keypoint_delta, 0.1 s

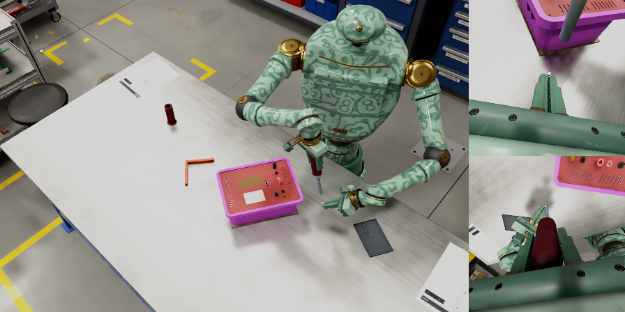R 218 1204 966, 19 98 -6, -52 15 84, 35. L 278 1436 944, -74 63 24, 31 0 95, 2. Base. Camera 1521, -4 76 64, 100 6 0

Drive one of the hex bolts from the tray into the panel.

R507523497494502510507499489 L500500500498500496501499505 B500500500
